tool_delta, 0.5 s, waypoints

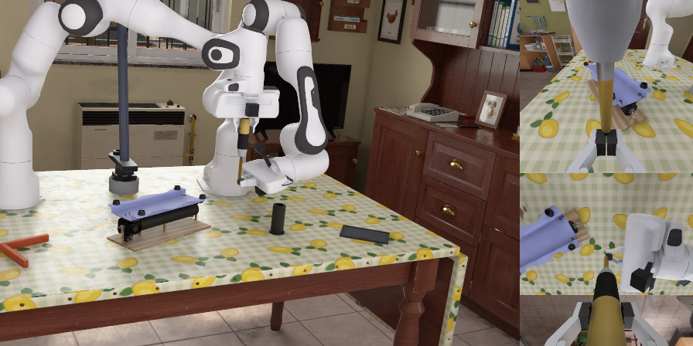R -10 388 1852, 0 100 0, 90 0 44, 31. L -1 551 1857, -88 21 -42, -43 0 90, 1. Camera 699, 2 27 96, 100 -9 0

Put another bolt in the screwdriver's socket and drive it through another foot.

R500500501500500500469 L502500500500500500501
